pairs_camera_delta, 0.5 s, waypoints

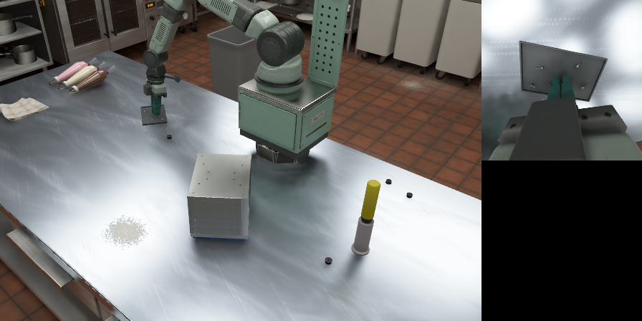R -340 -200 1837, -9 85 51, -56 -47 68, 6. Camera 892, 0 -82 -57

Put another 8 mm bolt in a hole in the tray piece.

position x=+1 y=-16 z=-42 rotation rx=+0.0 ry=+0.1 rz=+0.0 grip=-6
